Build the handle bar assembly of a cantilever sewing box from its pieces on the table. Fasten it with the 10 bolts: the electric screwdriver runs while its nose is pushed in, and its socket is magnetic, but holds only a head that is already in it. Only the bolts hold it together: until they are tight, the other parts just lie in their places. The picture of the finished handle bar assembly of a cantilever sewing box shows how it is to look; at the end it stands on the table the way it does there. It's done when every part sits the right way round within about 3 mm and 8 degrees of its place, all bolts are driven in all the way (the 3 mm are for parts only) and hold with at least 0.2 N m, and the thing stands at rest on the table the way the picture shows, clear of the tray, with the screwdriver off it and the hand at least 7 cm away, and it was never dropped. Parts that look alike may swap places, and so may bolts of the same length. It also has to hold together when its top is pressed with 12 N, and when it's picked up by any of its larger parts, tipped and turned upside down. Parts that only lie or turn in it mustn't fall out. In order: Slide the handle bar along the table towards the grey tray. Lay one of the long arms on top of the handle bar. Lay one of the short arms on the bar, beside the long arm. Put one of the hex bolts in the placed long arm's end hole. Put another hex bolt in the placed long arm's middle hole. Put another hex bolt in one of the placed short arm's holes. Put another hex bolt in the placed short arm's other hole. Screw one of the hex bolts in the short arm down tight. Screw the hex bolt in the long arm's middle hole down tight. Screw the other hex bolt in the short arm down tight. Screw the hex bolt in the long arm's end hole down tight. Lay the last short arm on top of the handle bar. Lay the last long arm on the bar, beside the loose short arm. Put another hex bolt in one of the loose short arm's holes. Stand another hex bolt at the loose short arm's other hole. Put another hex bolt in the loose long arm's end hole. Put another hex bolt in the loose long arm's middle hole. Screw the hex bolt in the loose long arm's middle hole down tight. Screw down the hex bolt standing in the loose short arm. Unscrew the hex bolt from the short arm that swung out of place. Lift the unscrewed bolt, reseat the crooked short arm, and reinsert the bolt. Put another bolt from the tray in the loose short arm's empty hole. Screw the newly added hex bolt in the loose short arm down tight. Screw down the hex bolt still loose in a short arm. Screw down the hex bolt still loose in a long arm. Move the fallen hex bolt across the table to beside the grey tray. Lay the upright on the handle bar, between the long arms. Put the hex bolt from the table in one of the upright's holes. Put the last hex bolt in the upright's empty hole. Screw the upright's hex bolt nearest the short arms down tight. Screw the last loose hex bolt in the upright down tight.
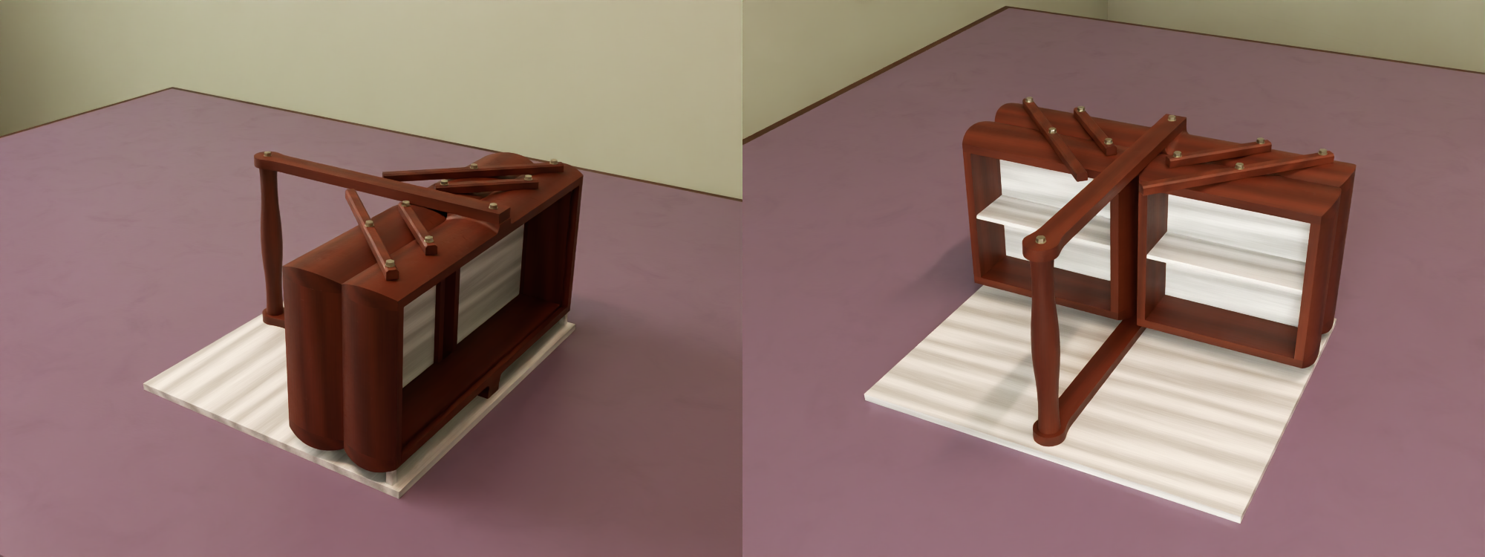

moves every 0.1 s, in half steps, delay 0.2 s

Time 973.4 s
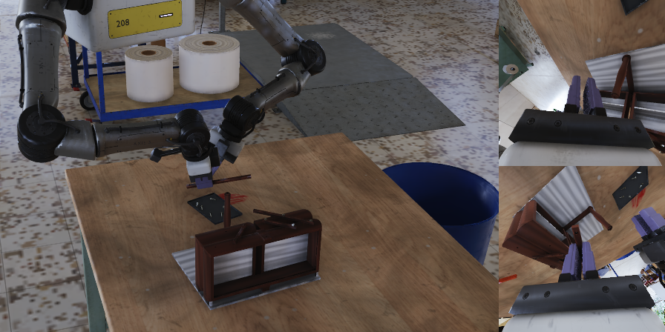C527 R483727665512593534477469592007e400674627 L481742709456589488587540470009e545687782

R519528458480440496500 L503554572497556468500
R519528458481440497500 L503550572497556470500
R518526455480442496500e538478496 L500546569498554472500
R519524458480444496500 L503540564497546473500
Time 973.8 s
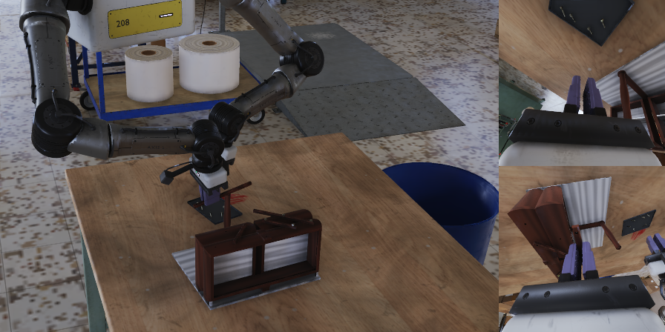C527 R486734656501597523438482576007e408670626 L480754725476597499574518435009e544688784

R515524462481448497500 L503534548497538479500
R514522469486454498500 L504524535499528486500
R514516475489464498500 L503514521501518490500e501502496
R513510479490474499500 L502508513500510494500
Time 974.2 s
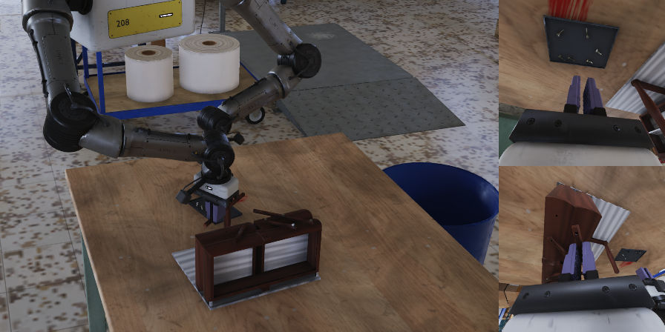C527 R489740647496600509412493547007e414667626 L480763738494600502551505414009e543688786

R509506487493484499500
R504504493496490499500
hold
hold
